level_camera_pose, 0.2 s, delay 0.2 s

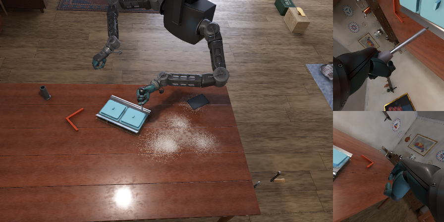R -388 1270 1282, -28 91 -32, -60 -42 -68, 3, tips 17 34 106, 18 60 108, 6 43 74, -10 40 66. L -57 1142 887, -11 5 -99, 99 -5 -11, 0, tips 36 -63 103, 20 -35 71, 6 -34 70, -9 -31 65. Base. Camera 1419, 6 80 59, 100 -8 0
R403817571472591468440458432003t500500500i500500500m500500500r500500500 L486785472489505401599495489000t500500500i500500500m500500500r500500500 B500500500

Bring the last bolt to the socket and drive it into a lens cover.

R403817570472591468440458432002t500501500i500499500 L487790471489506401599495489000t498497499i502491486m499489489r499490488
